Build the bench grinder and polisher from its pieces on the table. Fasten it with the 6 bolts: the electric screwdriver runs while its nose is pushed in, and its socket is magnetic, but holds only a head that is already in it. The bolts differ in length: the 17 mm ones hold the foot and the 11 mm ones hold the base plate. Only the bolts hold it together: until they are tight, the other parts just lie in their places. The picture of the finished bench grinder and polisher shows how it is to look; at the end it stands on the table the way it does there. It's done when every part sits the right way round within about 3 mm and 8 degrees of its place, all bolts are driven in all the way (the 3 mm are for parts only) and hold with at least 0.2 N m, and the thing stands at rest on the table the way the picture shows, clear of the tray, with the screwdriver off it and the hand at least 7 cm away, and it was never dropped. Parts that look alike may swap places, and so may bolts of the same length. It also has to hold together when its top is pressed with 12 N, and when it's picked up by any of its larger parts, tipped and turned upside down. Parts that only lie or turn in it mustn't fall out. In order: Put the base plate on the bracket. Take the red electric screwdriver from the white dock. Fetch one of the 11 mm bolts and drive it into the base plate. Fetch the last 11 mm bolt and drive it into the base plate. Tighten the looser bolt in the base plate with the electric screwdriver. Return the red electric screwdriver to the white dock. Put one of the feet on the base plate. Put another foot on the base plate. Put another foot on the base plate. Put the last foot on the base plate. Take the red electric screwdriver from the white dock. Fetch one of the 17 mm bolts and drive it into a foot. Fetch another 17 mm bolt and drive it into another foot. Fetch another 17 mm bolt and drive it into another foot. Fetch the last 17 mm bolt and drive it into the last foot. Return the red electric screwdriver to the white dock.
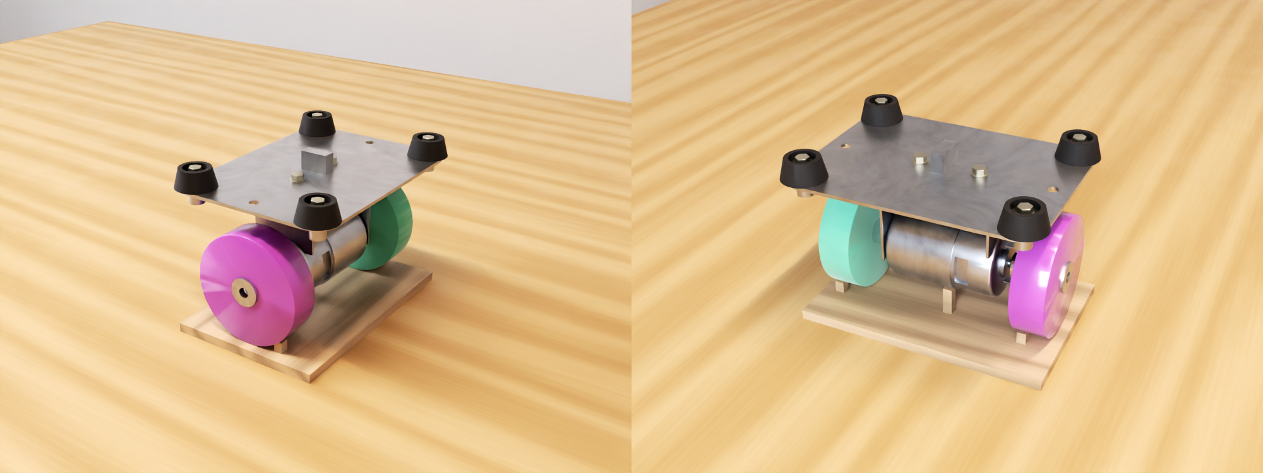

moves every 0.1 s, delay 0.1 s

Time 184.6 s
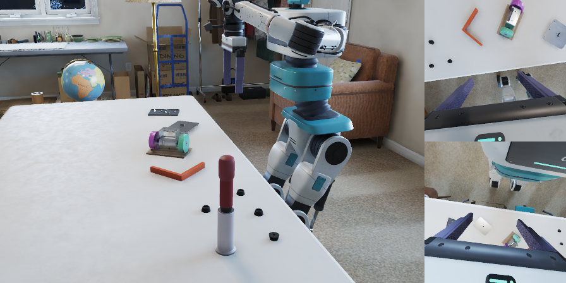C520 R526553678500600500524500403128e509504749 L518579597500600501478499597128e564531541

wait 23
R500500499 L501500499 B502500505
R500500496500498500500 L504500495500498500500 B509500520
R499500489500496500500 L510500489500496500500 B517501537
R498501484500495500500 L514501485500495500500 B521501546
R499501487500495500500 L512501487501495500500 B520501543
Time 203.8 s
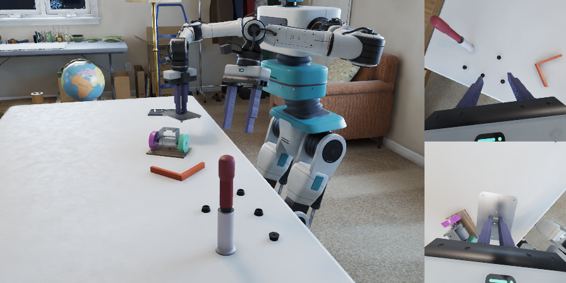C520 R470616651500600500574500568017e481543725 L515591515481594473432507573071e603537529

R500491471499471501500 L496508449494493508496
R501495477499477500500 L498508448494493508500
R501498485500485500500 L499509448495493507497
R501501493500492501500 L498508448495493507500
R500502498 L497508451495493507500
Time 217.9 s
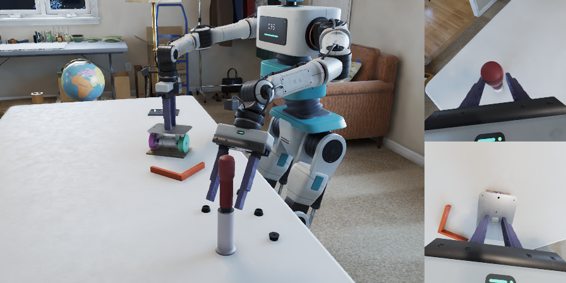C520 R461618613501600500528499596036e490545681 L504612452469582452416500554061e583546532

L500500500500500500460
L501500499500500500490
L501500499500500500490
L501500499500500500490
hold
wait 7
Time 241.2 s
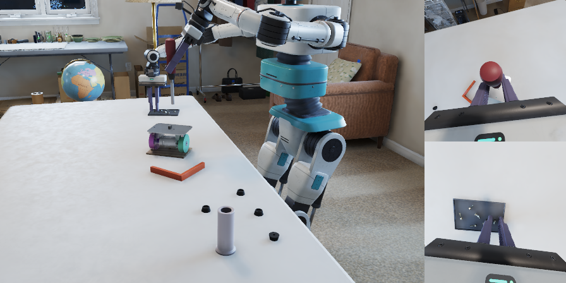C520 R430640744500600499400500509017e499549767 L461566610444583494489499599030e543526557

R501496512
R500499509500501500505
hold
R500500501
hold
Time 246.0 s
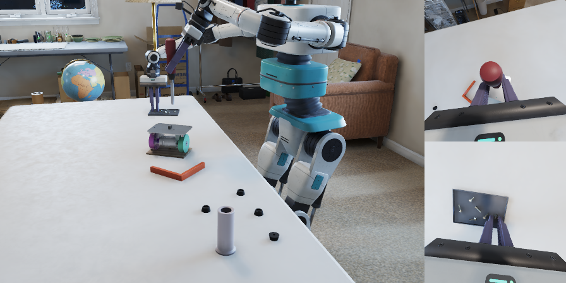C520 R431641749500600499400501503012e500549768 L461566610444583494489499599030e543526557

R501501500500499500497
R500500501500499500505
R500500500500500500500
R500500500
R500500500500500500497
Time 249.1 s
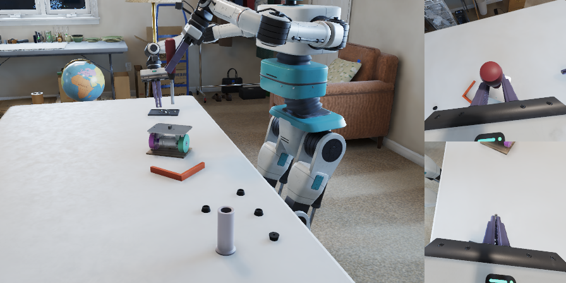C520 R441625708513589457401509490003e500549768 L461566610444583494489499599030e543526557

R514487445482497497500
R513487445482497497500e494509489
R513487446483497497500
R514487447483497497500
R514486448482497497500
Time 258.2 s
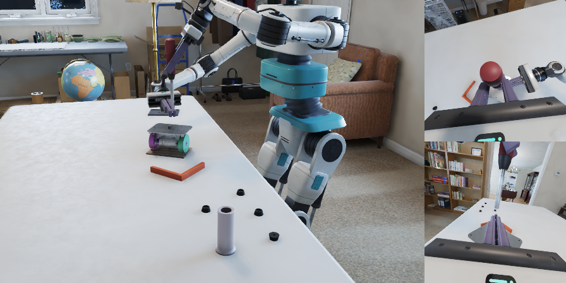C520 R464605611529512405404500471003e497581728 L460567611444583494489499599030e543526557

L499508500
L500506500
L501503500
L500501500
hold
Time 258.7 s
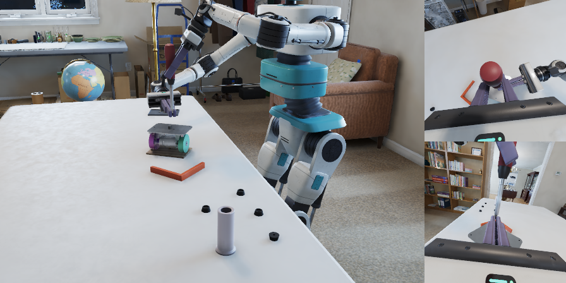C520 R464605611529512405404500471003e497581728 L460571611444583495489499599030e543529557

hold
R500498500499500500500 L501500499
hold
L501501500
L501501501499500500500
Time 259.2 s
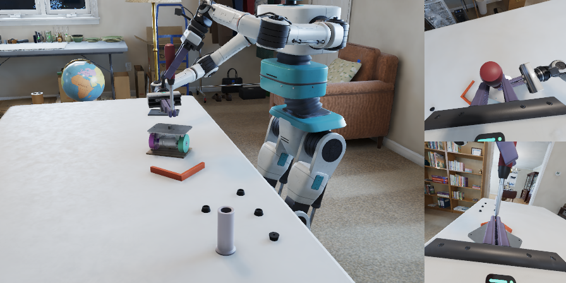C520 R464605611529512405404500471003e497582728 L460571610444583495489499599030e543529556

hold
hold
L500501500
L500502500
L500503500
L501504500
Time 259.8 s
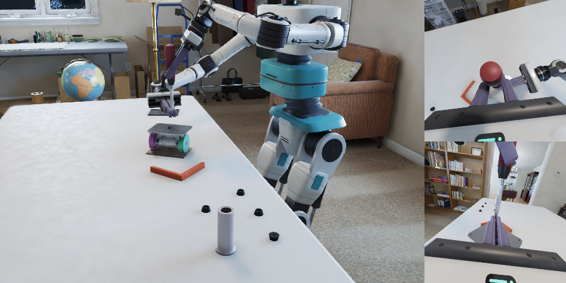C520 R464605611529512405404500471003e497581728 L460571610444583494489500599030e543529557

L501505500
L501506500
hold
L501505499
L501506499
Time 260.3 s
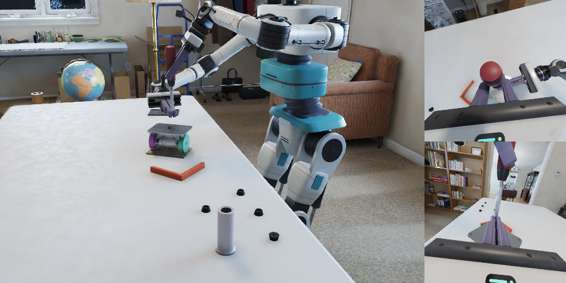C520 R464605611529512405404500471003e497581728 L460572611443582494489499599030e544530556

hold
hold
hold
L501502500
L501499500
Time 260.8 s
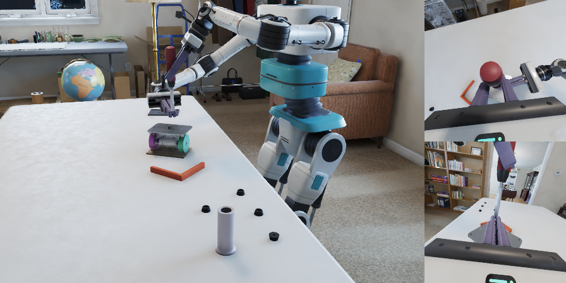C520 R464605611528512405404500471003e497581728 L460573610444582494489500599030e543530556

L500496500
hold
hold
hold
hold
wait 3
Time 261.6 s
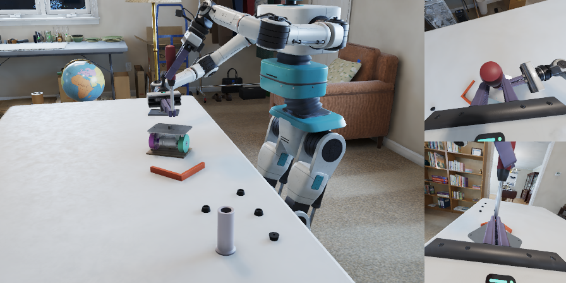C520 R464605611529512405404500471003e497581728 L460572610444583494489500599030e543529556

hold
hold
hold
R501500500500500500511
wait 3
R500501500500500500539
R499500503
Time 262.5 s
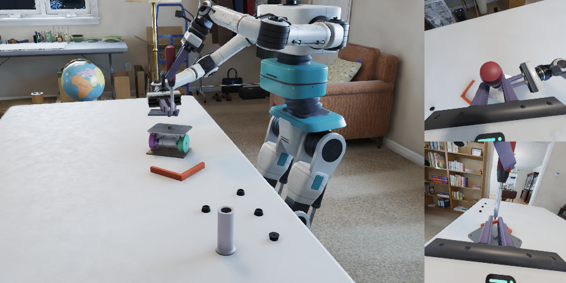C520 R464604611529512405404500471014e497581728 L460573610444583494489500599030e543529557

R498499508500500500540
R496499513500500500539
R495498517500500500538
R496497518 L500501500
R496498517 L500504501
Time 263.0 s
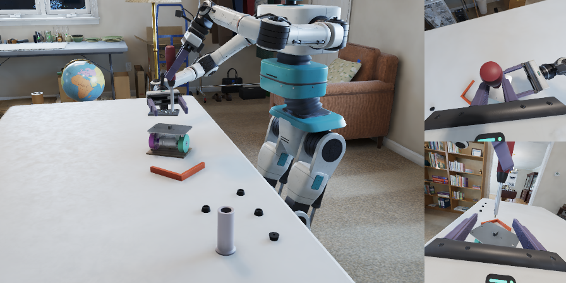C520 R463604616529512405404500471112e497581731 L460572610444583494489500599030e543529556

R496499512 L500509501
R497499507 L500513501
R499499503 L501515500
L500514500
L500513501
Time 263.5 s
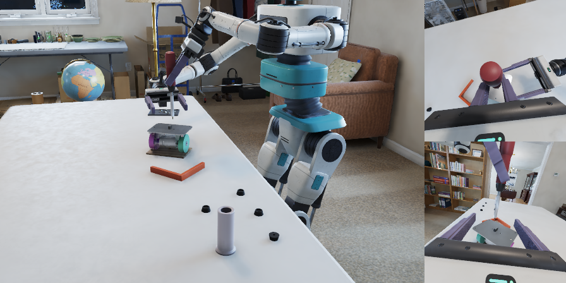C520 R461603622529512405404500471112e497580735 L460578611444583494489500599030e543533556

L501512501
L501509500e501501499
L501505499
hold
hold
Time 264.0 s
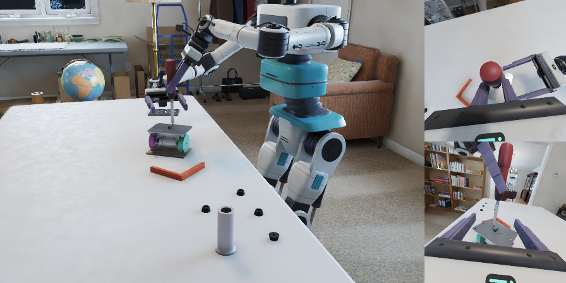C520 R461603622529512405404500471112e497580735 L460584611444583494489500599030e544535556

L500499500
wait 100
L502501501
L503502501
L503503500
L502503500
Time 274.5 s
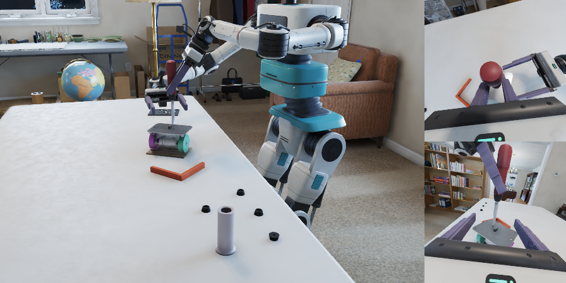C520 R461603622529512405404500471112e497580735 L461585611444583494489500599030e544535556

L501502500
L500501500
L500501500
L500501500
L500501500
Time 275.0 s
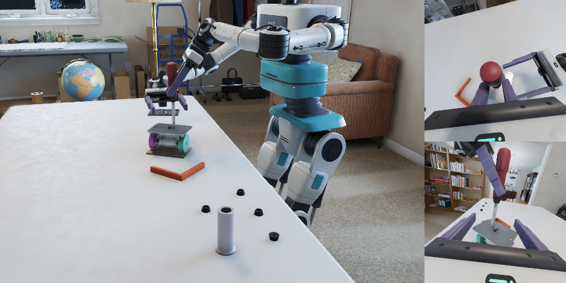C520 R461603622529512405404500471112e497580735 L461587611444583494489500599030e544536556

hold
L500501501
L500501501
hold
L501500500
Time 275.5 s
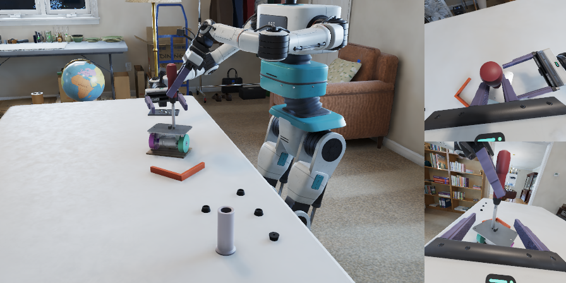C520 R461603622529512405404500471112e497580735 L461588611444583494489500599030e544537556

L501501500
L500501500
L500501500
L500499500
hold
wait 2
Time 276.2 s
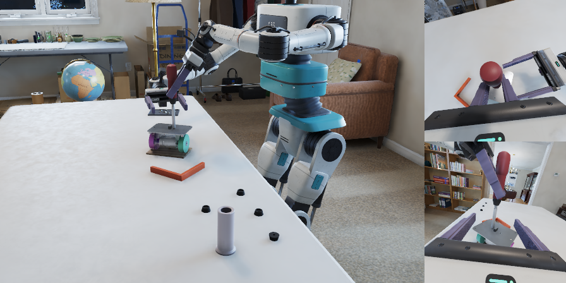C520 R461603622529512405404500471112e497580735 L461588611444583494489500599030e544537556

hold
hold
hold
L500500501
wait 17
L500501501
hold
L500500502
hold
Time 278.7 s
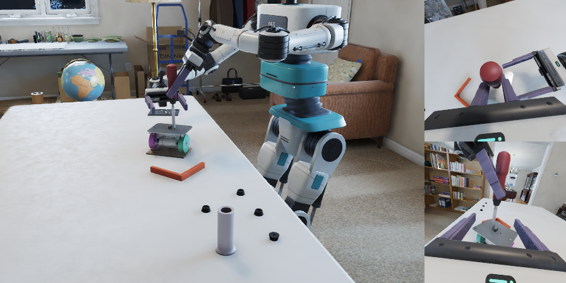C520 R461603622529512405404500471112e497580735 L461588611444583494489500599030e544537556

hold
hold
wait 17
L499500500
L499500499
L499500499
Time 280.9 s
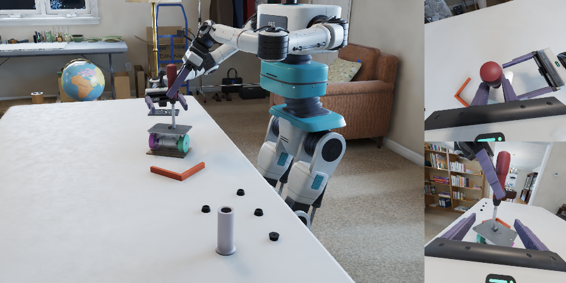C520 R461603622529512405404500471112e497580735 L461588611444583493489501599030e543537556

L499500498
hold
hold
hold
hold
hold
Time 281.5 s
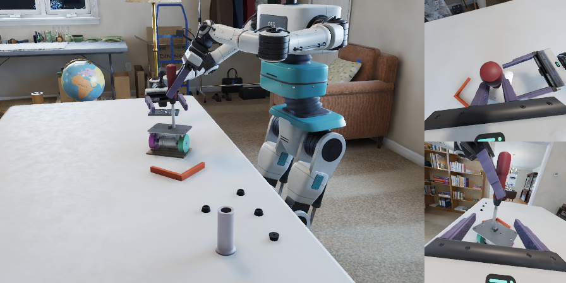C520 R461603622529512405404500471112e497580735 L461589611444583494489500599030e544537556

hold
hold
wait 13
L500500500
L501500501
L503500501
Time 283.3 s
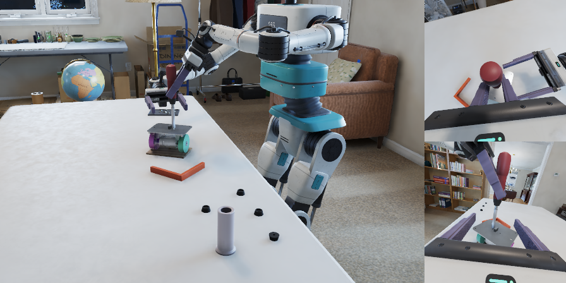C520 R461603622529512405404500471112e497580735 L461589611444583494489500599030e544537556

L503500501
L503500501
hold
hold
hold
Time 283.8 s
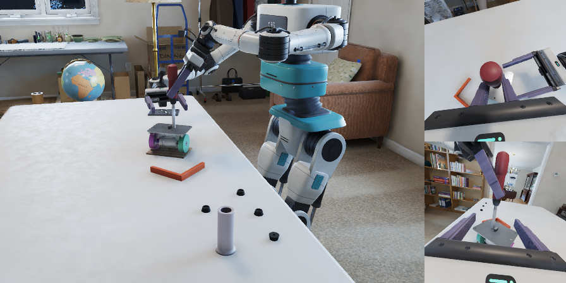C520 R461603622529512405404500471112e497580735 L461589611443582494489500599030e544538555

hold
hold
hold
hold
hold
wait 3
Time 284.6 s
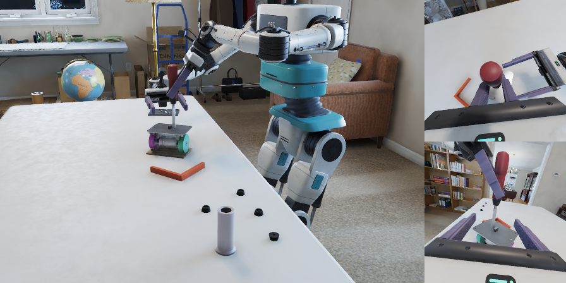C520 R461603622529512405404500471112e497580735 L461589611443582494489500599030e544538555

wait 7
L500500500
L498500499
L497501499
L497500499
L498500499
hold
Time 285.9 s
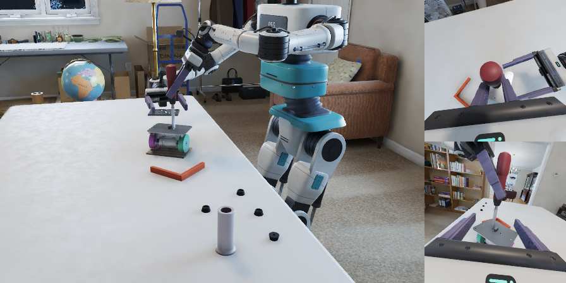C520 R461603622529512405404500471112e497580735 L461589611444583494489500599030e544538556

hold
hold
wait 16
L498500499
hold
hold
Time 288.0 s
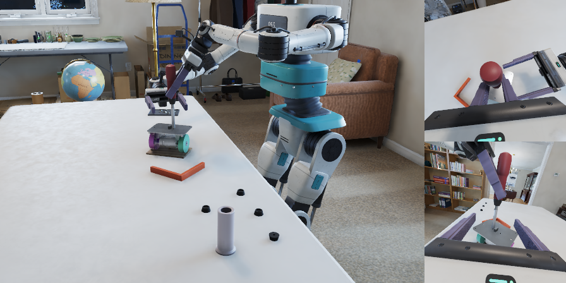C520 R461603622529512405404500471112e497580735 L460589611445583494489499599030e544538556

hold
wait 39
L499501500
L501502501
L502503501
L501504500
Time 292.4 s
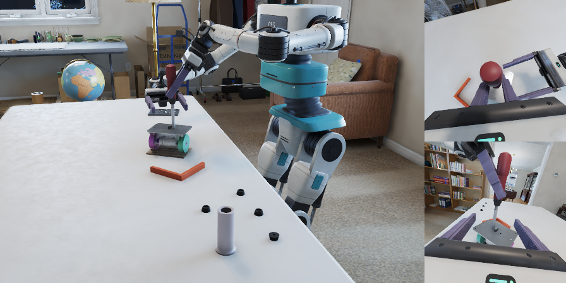C520 R461603622529512405404500471112e497580735 L461589611445583494489500599030e544538556

L500505500
hold
L500504500
L500505500
hold
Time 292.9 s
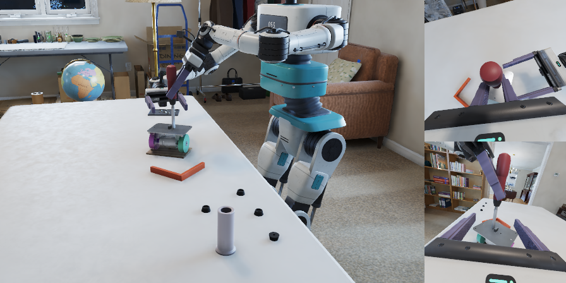C520 R461603622529512405404500471112e497580735 L461589611444583494489500599030e544538556

hold
hold
hold
hold
Le501526503
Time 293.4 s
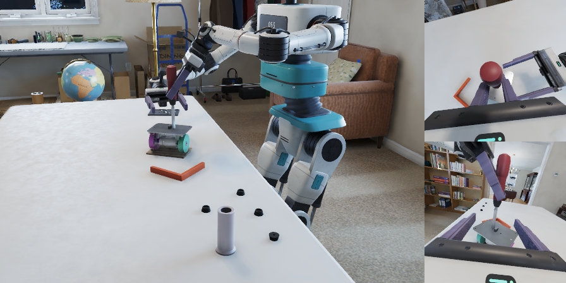C520 R461603622529512405404500471112e497580735 L461589611444583494489500599030e544538556

hold
hold
hold
hold
hold
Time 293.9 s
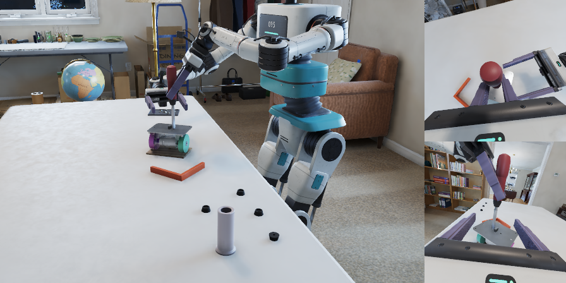C520 R461603622529512405404500471112e498580735 L461590611444583494489500599030e544544557

hold
hold
hold
hold
hold
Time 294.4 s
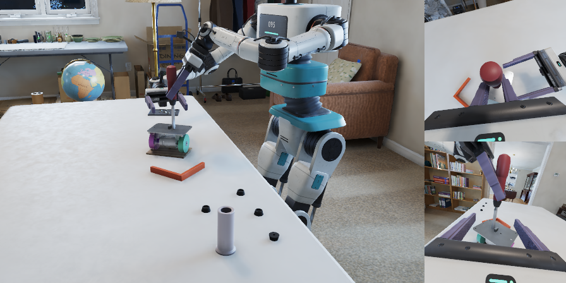C520 R461603622529512405404500471112e498580735 L461590611444583494489500599030e544544557

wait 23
R499500502
R497499509
R495497517500500501495
R493497525501499503500
R492499531502498507485
R492504537505496514500
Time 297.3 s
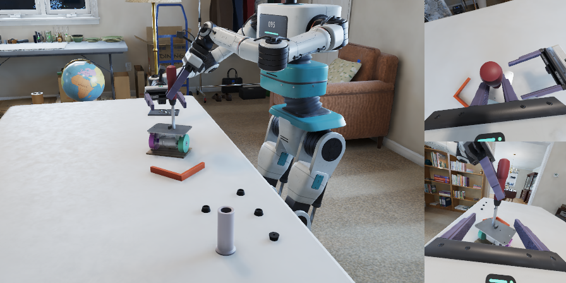C520 R459602629529513405404498471112e498578739 L461590611444583494489500599030e544544557

R494510542507494521485
R496513545509492526500
R497516546510491529490
R497517546510489529500e504480529
R497517546510487528490
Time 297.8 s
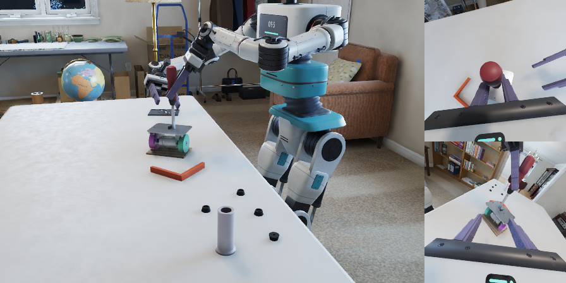C520 R457607652528539412416465458077e499570754 L461590611444583494489500599030e544544557

R496515547511485526500
R496513547511484525490
R496514547511482525500
R495515548512481524490
R494514549513480522500
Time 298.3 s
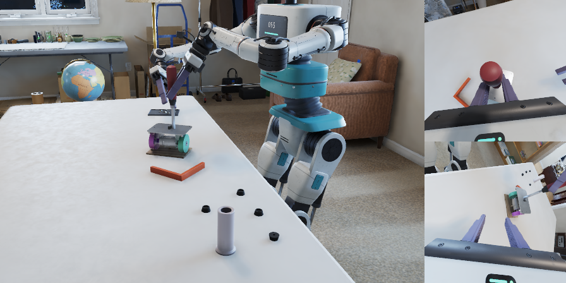C520 R456615676524566429453444432057e503561766 L461590611444583494489500599030e544545557

R495514551513479520490
R495515551513478518500
R495516550514477517490
R495513549515475516500e506487510
R495511549515475514490
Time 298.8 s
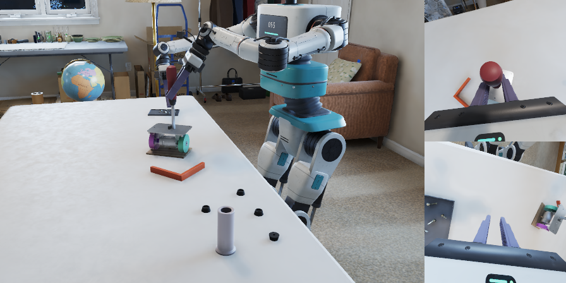C520 R454624706514590460512458410027e507554774 L461590611444583494489500599030e544545557

R496511550516475512500
R496513550516475511496
R495514544514477509500
R496516535511482507500
R497517521507489504500
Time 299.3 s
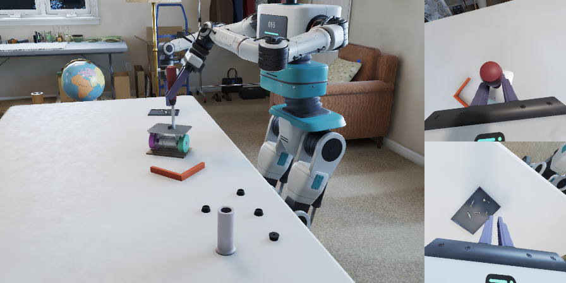C520 R452631733504600492560491420013e511549778 L461590611444583494489500599030e544545557

R498515510504495502500
R500512504502498501500
R500507501
hold
hold
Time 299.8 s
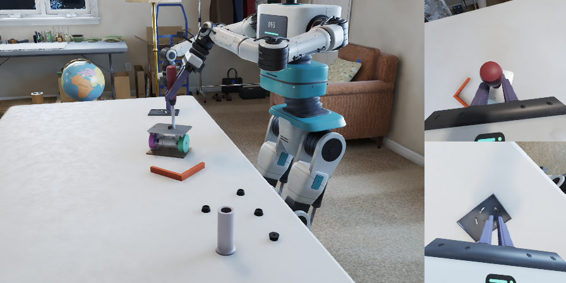C520 R451638740500600500569500427013e512550779 L461590611444583494489500599030e544545557

hold
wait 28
R500502499
R499505498
R499506498
R499506498
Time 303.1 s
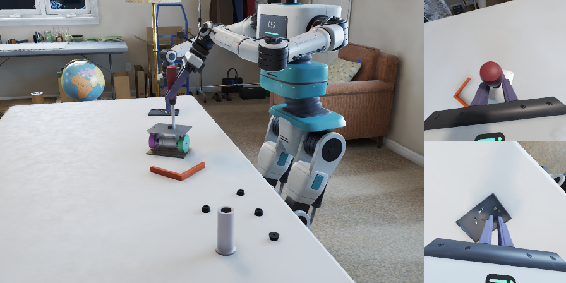C520 R451639739500600500568500427013e512551779 L461590611444583494489500599030e544545557

R499506499
R500505499
R500503499
R500502500
hold
